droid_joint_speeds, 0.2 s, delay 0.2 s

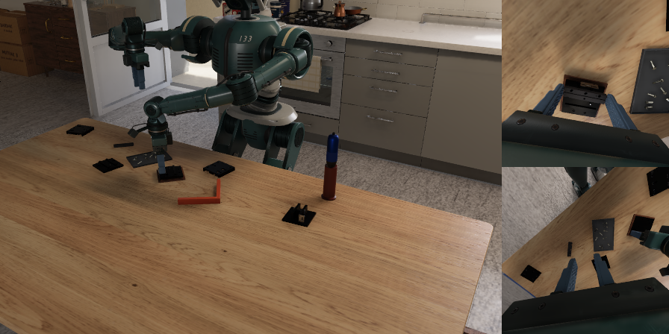R joints 83 69 -62 130 -78 108 -97, 328 -268 1023, 0 1 -100, 35 94 1, 32. L joints 82 -1 -103 71 -94 75 30, 456 -67 806, 0 0 -100, -69 -73 0, 77. Torso joints 367. Base. Camera 1541 1026 1551, -74 -50 -45, -55 83 0

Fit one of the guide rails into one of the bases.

[0.00, 0.00, 0.00, 0.00, 0.00, 0.00, 0.00, 0.71, -0.02, -0.02, -0.01, -0.06, -0.01, -0.01, 0.01, 0.39, 0.000, 0.000, 0.000, 0.00]
